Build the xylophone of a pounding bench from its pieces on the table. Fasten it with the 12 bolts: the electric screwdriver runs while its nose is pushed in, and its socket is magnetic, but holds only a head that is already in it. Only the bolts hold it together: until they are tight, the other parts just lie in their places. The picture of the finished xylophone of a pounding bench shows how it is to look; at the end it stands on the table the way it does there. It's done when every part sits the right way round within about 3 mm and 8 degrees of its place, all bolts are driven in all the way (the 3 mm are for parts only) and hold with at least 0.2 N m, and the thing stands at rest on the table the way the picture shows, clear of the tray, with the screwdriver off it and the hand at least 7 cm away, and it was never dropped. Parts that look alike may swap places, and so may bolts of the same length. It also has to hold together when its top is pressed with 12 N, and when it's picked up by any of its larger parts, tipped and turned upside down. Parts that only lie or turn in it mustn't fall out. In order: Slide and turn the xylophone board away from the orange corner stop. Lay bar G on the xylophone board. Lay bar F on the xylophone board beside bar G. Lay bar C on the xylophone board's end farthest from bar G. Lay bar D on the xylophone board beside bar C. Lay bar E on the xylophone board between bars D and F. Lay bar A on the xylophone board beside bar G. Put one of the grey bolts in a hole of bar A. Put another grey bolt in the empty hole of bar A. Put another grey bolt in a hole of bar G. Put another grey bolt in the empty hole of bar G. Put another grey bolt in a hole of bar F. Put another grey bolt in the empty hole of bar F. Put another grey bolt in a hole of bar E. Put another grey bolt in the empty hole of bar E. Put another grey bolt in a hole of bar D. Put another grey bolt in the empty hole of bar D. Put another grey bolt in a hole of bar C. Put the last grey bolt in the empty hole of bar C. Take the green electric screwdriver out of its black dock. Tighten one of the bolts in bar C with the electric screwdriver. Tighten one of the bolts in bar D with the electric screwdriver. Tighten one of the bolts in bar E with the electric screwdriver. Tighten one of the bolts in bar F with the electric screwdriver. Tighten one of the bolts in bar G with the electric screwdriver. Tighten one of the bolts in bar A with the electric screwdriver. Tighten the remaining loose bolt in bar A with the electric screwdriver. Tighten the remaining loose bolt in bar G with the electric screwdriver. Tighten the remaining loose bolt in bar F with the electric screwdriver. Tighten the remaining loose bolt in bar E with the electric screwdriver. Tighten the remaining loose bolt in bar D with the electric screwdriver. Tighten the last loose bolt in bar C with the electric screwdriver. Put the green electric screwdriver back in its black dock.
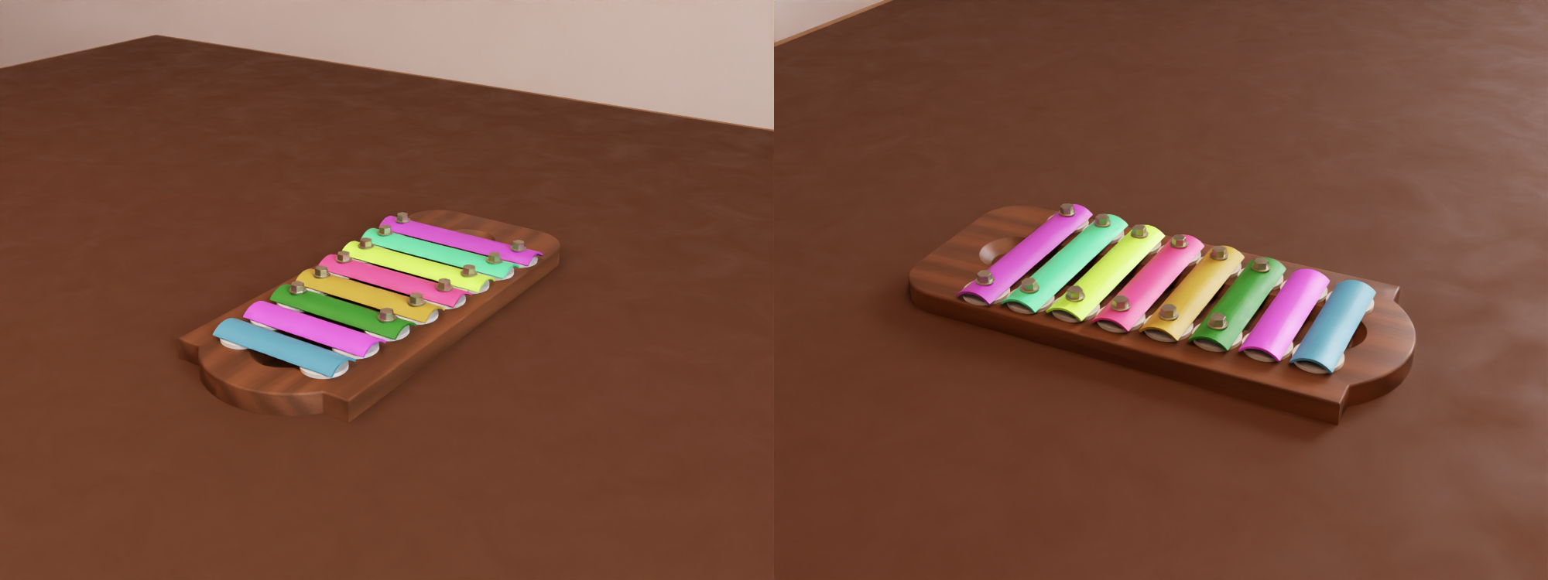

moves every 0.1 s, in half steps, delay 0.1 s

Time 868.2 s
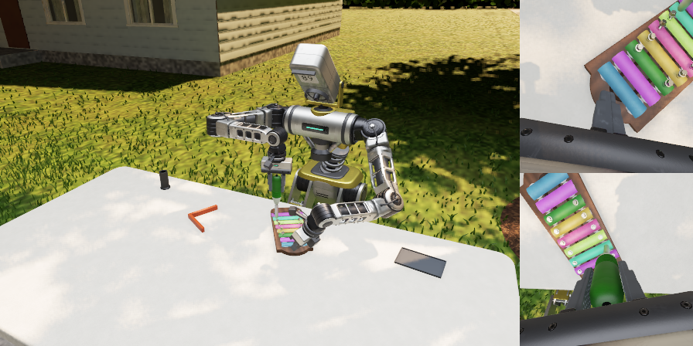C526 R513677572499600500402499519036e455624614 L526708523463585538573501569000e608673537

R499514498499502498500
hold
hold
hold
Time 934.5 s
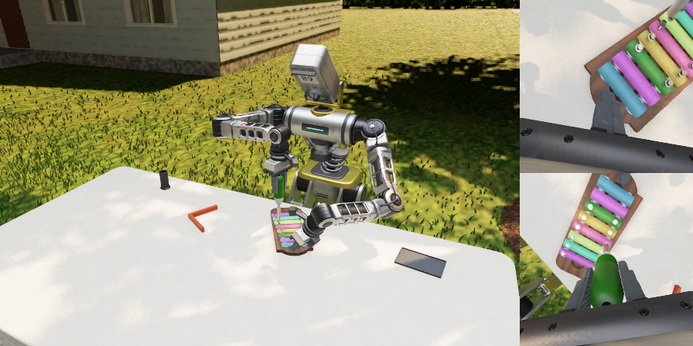C526 R515669558500600500431500427036e462623607 L526708523463585538573501569000e608673537

hold
hold
hold
hold
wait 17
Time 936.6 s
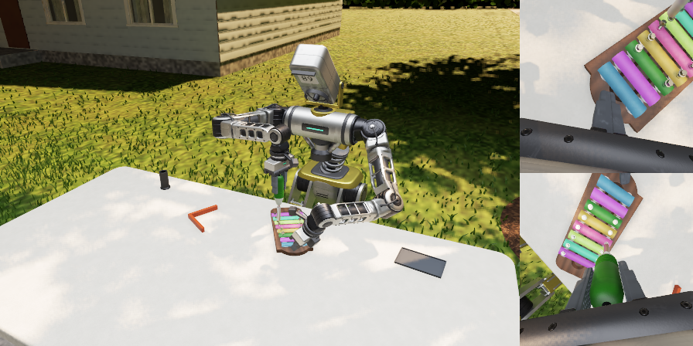C526 R515669558500600500431500427036e462623607 L526708523463585538573501569000e608673537

hold
hold
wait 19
R500500500
R500506500
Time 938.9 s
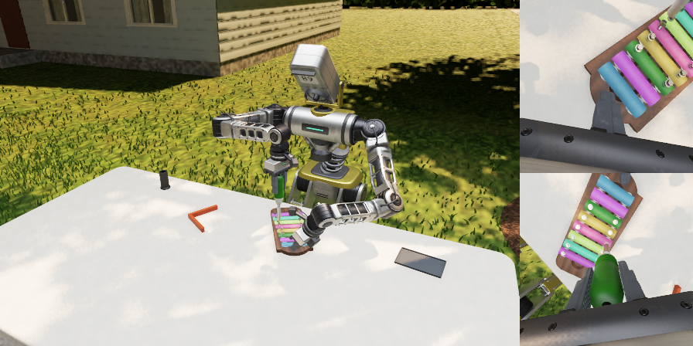C526 R515670558500600500431500427036e462623607 L526708523463585538573501569000e608673537

R500512500
R500512500
R500508500
R502506499
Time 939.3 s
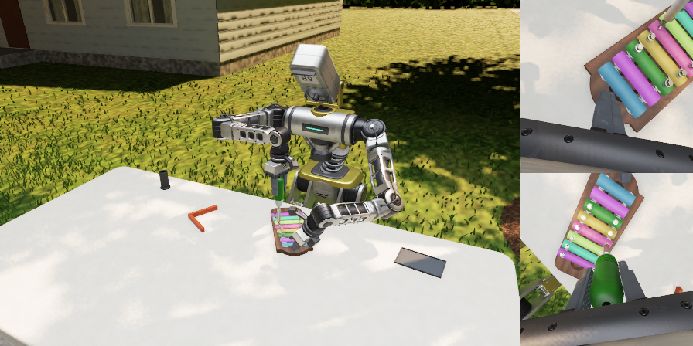C526 R515672558500600500431500427036e462625607 L526708523463585538573501569000e608673537

R502504499
R502502499
R500502500
R500502500
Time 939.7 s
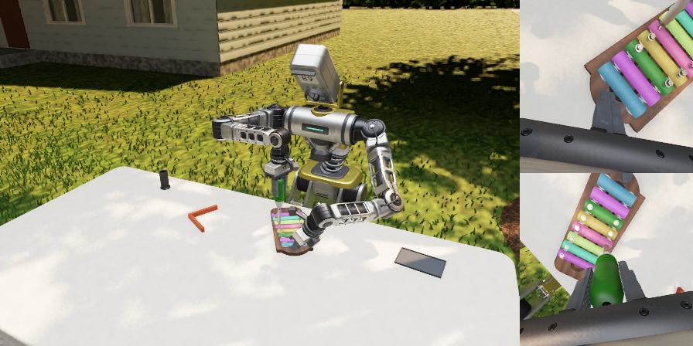C526 R515673558500600500431500427036e462625606 L526708523463585538573501569000e608673537

R500502500
hold
R500500500
R501502497
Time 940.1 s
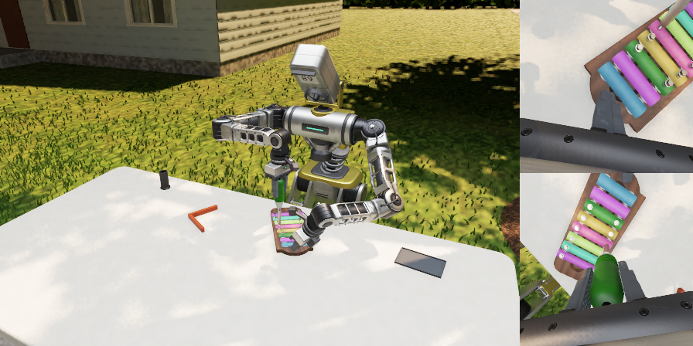C526 R515673558500600500431500427036e462625606 L526708523463585538573501569000e608673537

R502502496
R504502495
R502500496
R502498496
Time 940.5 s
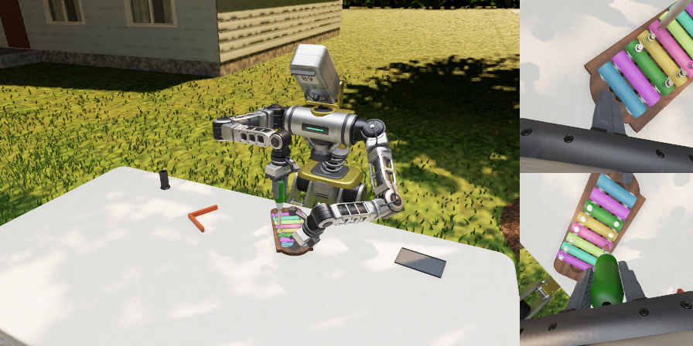C526 R516674558500600500431500427036e463626606 L526708523463585538573501569000e608673537

hold
hold
hold
hold
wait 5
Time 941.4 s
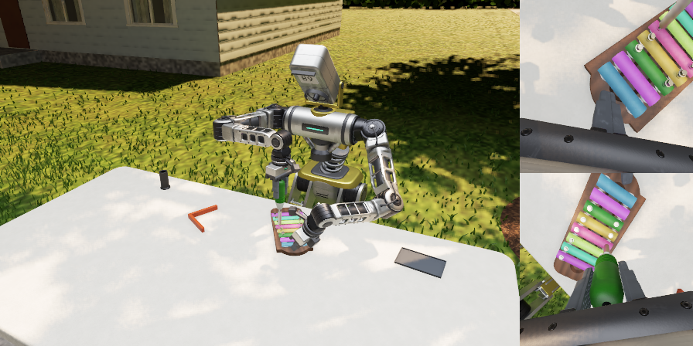C526 R516674557499600500431500427036e463625605 L526708523463585538573501569000e608673537

hold
hold
hold
hold
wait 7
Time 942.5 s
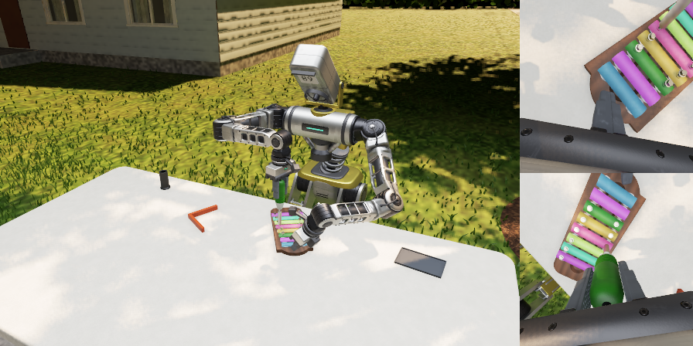C526 R516674557500600500431500427036e463625605 L526708523463585538573501569000e608673537

hold
hold
hold
hold
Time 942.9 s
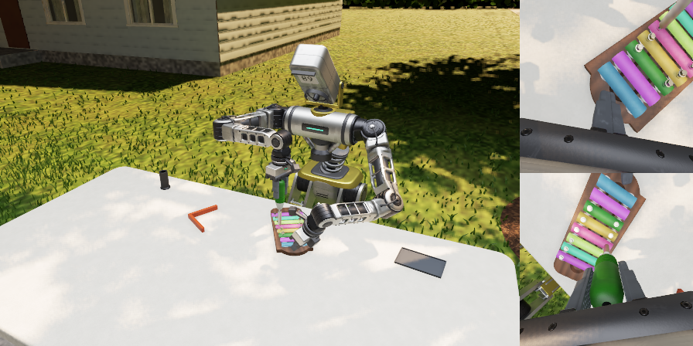C526 R516674557500600500431500427036e463625605 L526708523463585538573501569000e608673537

hold
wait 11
R500498500
R498498501
R498500501
